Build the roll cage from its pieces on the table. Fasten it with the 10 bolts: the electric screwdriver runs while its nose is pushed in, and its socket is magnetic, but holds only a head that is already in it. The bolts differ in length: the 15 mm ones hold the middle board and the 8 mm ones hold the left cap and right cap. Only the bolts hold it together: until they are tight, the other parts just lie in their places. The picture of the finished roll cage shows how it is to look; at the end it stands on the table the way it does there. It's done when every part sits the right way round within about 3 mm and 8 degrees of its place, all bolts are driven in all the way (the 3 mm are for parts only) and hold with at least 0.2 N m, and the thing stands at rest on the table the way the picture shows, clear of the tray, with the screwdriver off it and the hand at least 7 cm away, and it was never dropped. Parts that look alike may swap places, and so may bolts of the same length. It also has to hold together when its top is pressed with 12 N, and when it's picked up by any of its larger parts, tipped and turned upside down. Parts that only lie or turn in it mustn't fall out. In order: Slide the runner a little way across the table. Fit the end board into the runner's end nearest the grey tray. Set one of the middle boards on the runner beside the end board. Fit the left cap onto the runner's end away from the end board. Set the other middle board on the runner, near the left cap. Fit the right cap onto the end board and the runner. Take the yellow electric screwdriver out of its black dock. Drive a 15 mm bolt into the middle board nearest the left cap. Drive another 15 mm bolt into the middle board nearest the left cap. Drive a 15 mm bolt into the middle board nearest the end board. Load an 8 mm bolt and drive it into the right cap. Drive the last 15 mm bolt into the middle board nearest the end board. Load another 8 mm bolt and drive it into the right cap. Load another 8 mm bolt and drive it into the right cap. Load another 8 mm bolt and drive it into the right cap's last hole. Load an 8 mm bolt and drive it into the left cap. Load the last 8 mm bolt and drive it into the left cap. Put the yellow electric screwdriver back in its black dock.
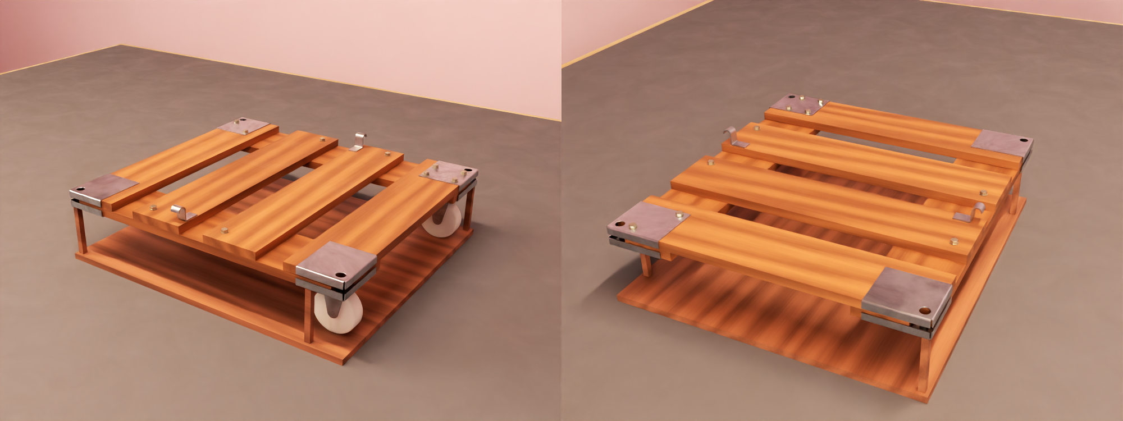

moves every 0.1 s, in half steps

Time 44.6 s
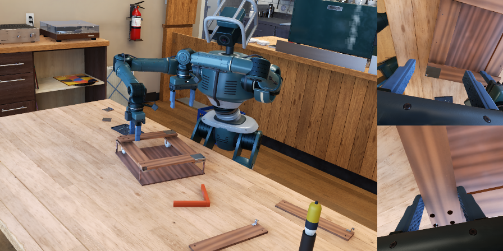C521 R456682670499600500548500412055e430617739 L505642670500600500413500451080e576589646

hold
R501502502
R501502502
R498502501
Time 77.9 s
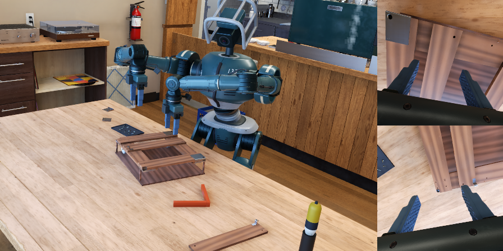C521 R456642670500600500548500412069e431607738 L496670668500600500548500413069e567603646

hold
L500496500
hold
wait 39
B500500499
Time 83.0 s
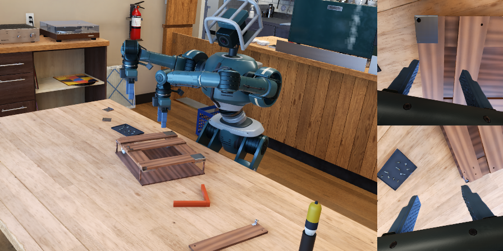C521 R446642690500600499527499404069e437607762 L484668680500600500528500404069e548603643

B501503488
B500504479
B500508461
B500511446
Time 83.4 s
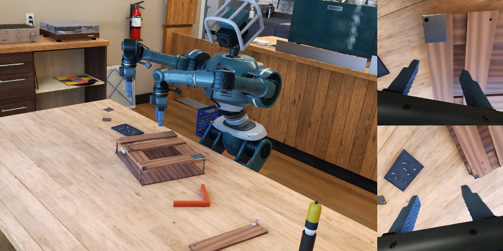C521 R444642699500600500518500402069e440607769 L480668685500600500519500402069e543603642

B500513440
B500512442
B500509455
B500506473
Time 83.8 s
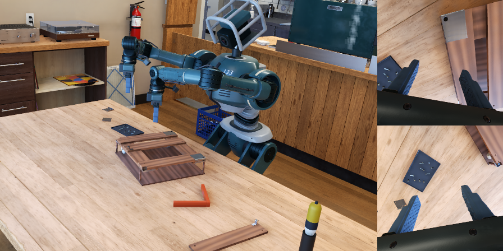C521 R442642715500600499503499400069e450607786 L476668696501600500504500400069e530603644

B500503487
B500503483
B499506467
B498510449
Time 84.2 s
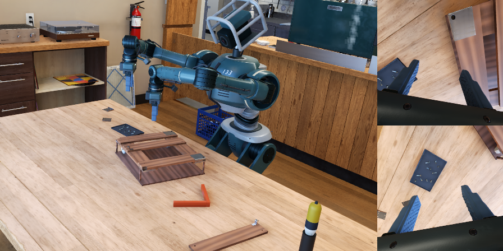C521 R442642723500600500496500400069e454607792 L475668701500600500497500400069e526603645

B497512441
B497512442
B498510452
B499507467
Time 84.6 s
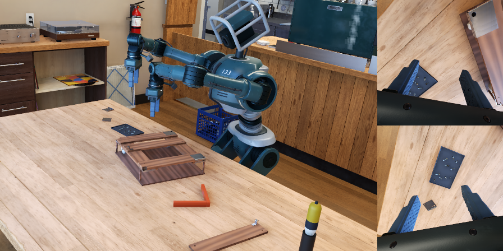C521 R445642740500600499481499402069e468607807 L474668713500600500481500402069e515603650

hold
hold
hold
hold
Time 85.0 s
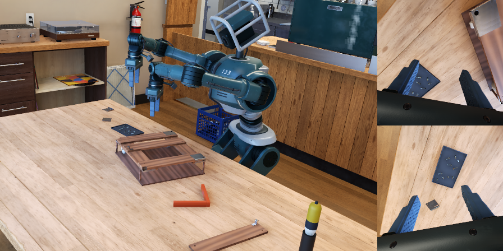C521 R445642741500600500480500402069e470607809 L474668714500600500480500402069e513603651

hold
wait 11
R500500500500500500497
R495506504500502500500
R488514510500506500500
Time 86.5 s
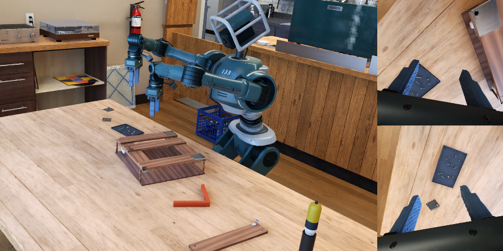C521 R444642741500600500479500402066e470607809 L474668714500600500480500402069e513603651

R476526517500510500500
R465536525500516500500
R454550534500522500500
R443558539500528500500
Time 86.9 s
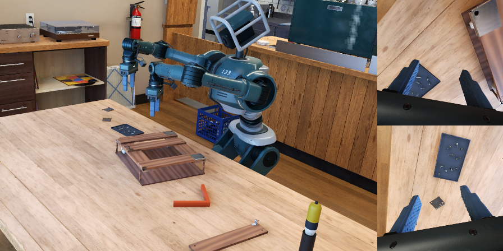C521 R436651747500600500466500406066e471611812 L474668714500600500480500402069e513603651

R438564545500530500500
R438564545501528502500
R438566545501528502500
R439566547501530502500
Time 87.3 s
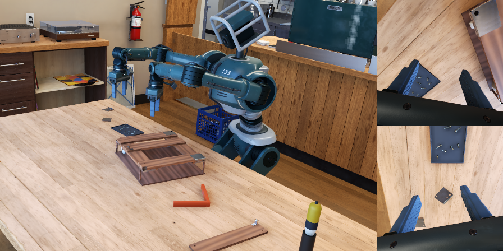C521 R423665756500600500447500415066e471617814 L474668714500600500480500402069e513603651

R439566547500530500500
R437566547500530500500
R441562542502528501500
R452554535502524501500
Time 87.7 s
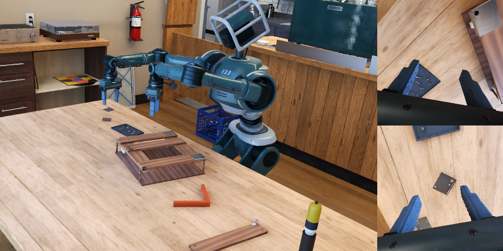C521 R411678766500600501430501428066e470622812 L474668714500600500480500402069e513603651

R464540525501518502500
R474528518501512502500
R486516508501506502500
R495508504
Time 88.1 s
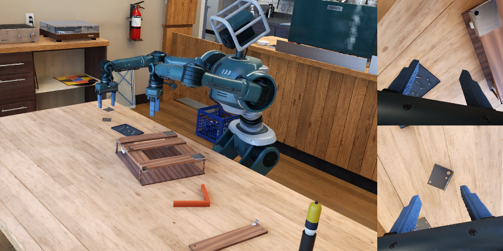C521 R406684769500600501425501434066e469624809 L474668714500600500480500402069e513603651

hold
hold
hold
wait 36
R500500500500502500460
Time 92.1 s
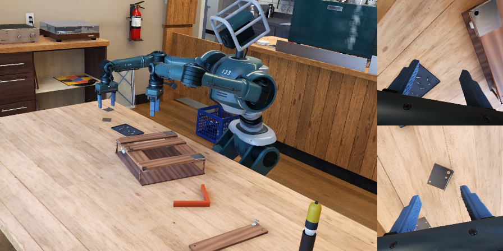C521 R406684769499600501425500434066e469624809 L474668714500600500480500402069e513603651

R498506499500510500460
R495516497498522501460
R488530495498542501460
R484542496500560500500
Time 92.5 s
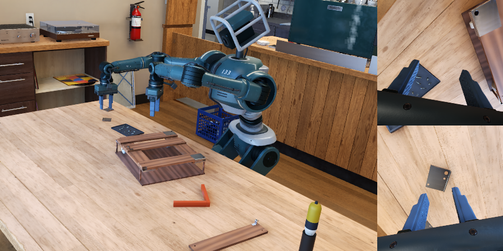C521 R405687769499600500415500447035e469626808 L474668714500600500480500402069e513603651

R484552494500566500500
R484554496500562500500
R488546495500542500500
R495534497500522500500
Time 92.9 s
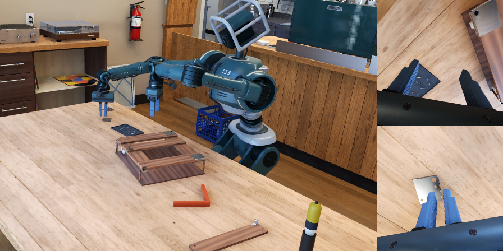C521 R402697768500600500401500486013e467631802 L474668714500600500480500402069e513603651

R499522498501508502500
R500512500
hold
R500502500
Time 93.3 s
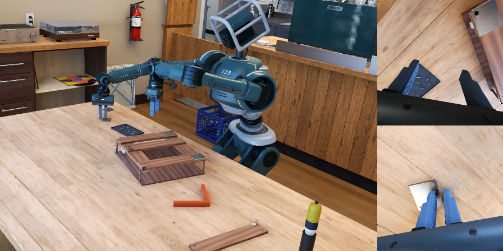C521 R402701768499600501400499490013e467632802 L474668714500600500480500402069e513603651

hold
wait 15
R500500500500500500487
hold
hold
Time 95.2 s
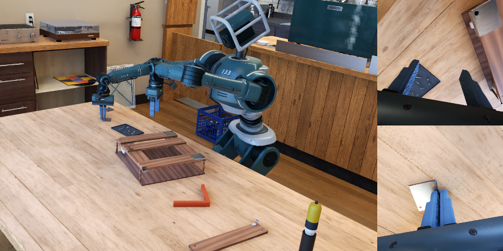C521 R402701768499600501401499490000e467632802 L474668714500600500480500402069e513603651

hold
L500500500500500500504
R500494500 L501498498502498501500
R502486499 L502494493507494502497
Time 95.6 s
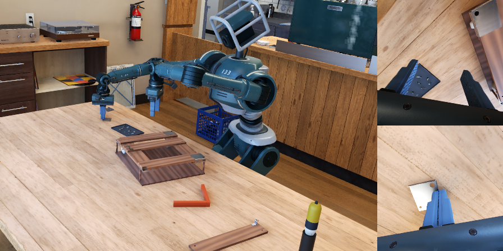C521 R402700768499600501401499490000e467632802 L474667714500600501481501402073e514603651

R502472499 L504488484516488506500
R501458498498500499500 L507484479523484508500
R507450490495502497500e501472512 L509480473532478510500
R519448480490502495500 L511476468538472510500
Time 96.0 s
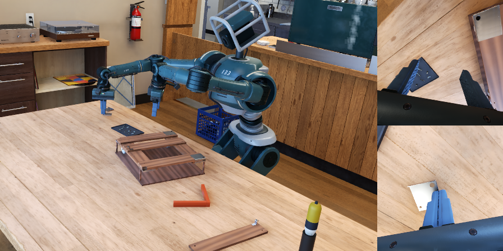C521 R403691766500600498400500491000e467628804 L475664709492598519494519402070e519604638

R537448462481504491500 L512474463542472507500
R551450446471504487500 L511472466539474505500
R562454432464506483500 L511472468541474505500
R568454424461506482500 L513470465545474504500
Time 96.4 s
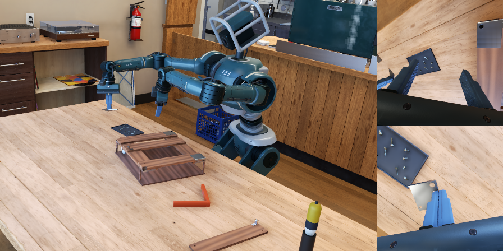C521 R412682756508598480400506493000e469626810 L477658702483589542509544411070e532609620

R570454424461506482500 L512470461546476501500
R568456426463506481500 L511470459546476499500e578536440
R565456429463506479500 L511468459545478497500
R563456430463504481500 L512468461544480495500
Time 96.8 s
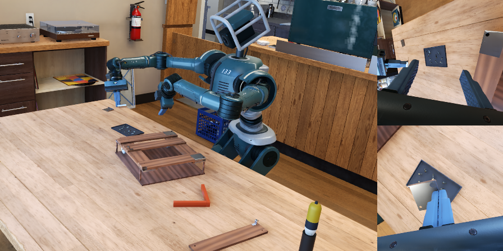C521 R428671739519585452402519494000e472627816 L480651693473569567525573436070e548617607

R565456429463504479500 L511470459546482495500
R568452426461504480500 L511466459546482495500
R568448426460504478500 L511466459546486493500
R568446426460504478500 L512466461545488491500
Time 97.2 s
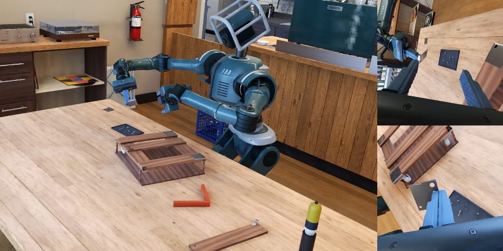C521 R442661723529565430405530490000e474630819 L482644684466544583535588467070e563626600

R565446429462504478500 L511464459547490491500
R562448432463504479500 L513462457549490490500
R560450435465504479500 L513464459549492490500
R560452435465502479500 L510468464547494491500
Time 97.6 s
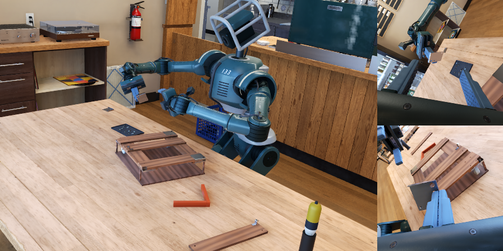C521 R454651711534543416410540484000e476635819 L485637676463520591542591498070e575633599

R562450434465502479500 L506474477540498493500
R564446432462502478500 L498480494529500494500
R561450437465500479500 L491488519518500497500
R555456445468500482500e497536474 L484496538510500497500
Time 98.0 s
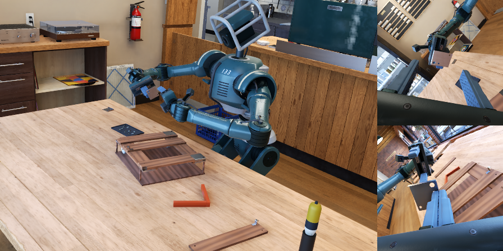C521 R468640695538512408417548472000e475643815 L484633676462500592546587519070e576638600

R541468461475500486500 L483498542
R524480476485500492500 L483500540
R511488488493500496500 L486500531
L491500519
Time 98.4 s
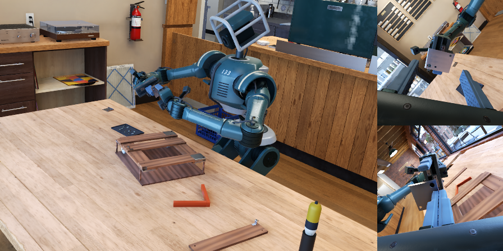C521 R473636691538501408420549467000e475647812 L481633684462500593547586519070e570640601

L496500509
R500502500 L499500504
hold
hold
R500500500
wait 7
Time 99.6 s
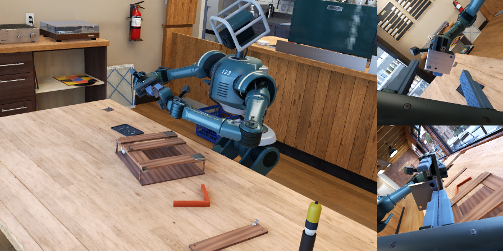C521 R473636691538501408420549467000e475647812 L481633684462500593547586519070e569640601

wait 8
L497500505
L495500510
L489500520499500502500
L487500527
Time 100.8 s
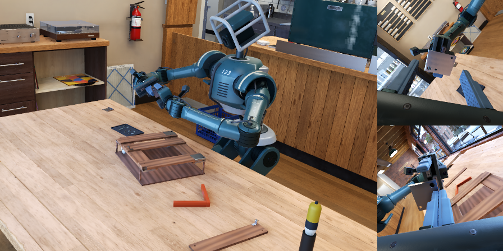C521 R473636691538501408420549467000e475647812 L480633687462500593546587519070e567640602

L487500527
L488500524
L492500515
L496500507
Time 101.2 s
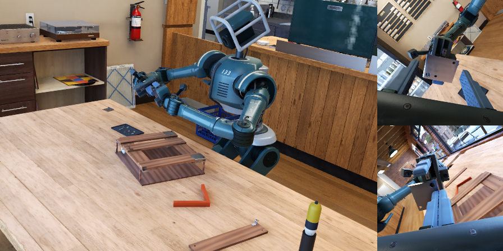C521 R473636691538501408420549467000e475647812 L477633692462500593546587519070e563641603

L499500502
hold
hold
L502500499500500500460
L502500499500500500460
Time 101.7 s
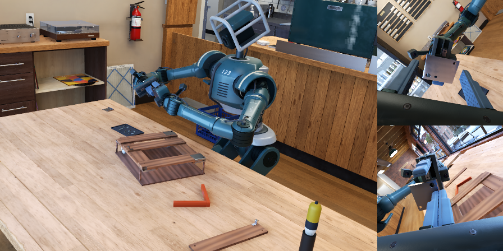C521 R473636691538501408420549467000e475647812 L477633692462500593546587519069e562641603

L500500500500500500460
L500500500500500500460
L500500500500500500460
L500500500500500500490
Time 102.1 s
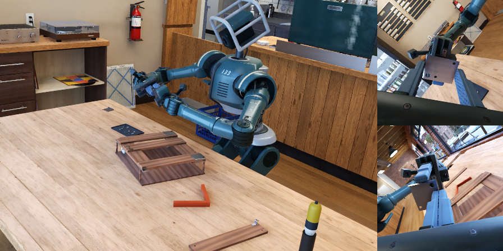C521 R473636691538501408420549467000e475647812 L477633692462500593546587519051e562641603

L500500500500500500490
L498496499501498502460
R500500500500500500500 L500500500500500500460
L499498498500500500465
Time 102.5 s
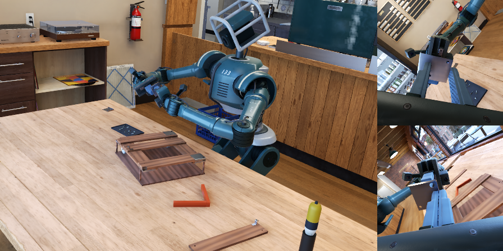C521 R472635691537500407419549467000e475647812 L478634692462500593546587518031e563641603

L498494499
hold
hold
hold
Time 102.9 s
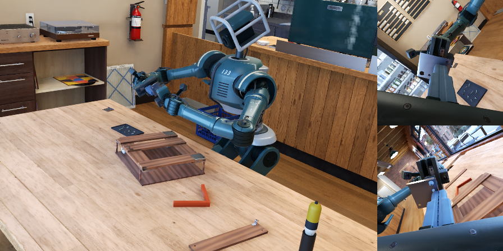C521 R472635691538500407420550467000e475648812 L478633692463501593546587518000e563640603

hold
hold
hold
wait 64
L500500500
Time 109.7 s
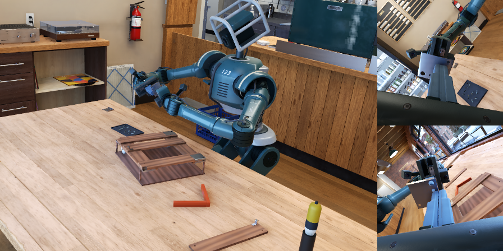C521 R473635691538500407419549467000e475647812 L477633692462500593546587518000e563640603

L501498498500500500540
L502498493500500500540
L502498491500500500540
L502498491498500499540
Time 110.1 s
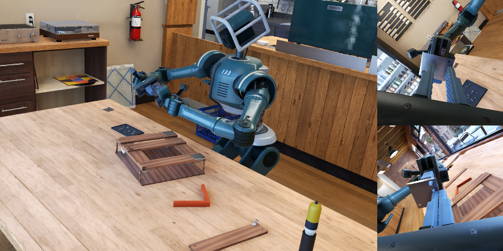C521 R473635691538500407420549467000e475647812 L478633691462501593546587518024e563640603

L500498494498502499540
L499496496495502497540
L498496499495502497532
L498494499
